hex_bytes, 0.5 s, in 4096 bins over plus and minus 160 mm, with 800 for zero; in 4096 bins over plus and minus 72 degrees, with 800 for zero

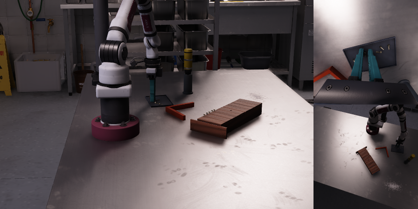R -21 601 1983, 0 100 0, 15 0 99, 12. Camera 621, 0 30 95, 100 1 0

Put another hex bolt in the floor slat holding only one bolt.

80081082E8018007E5D99
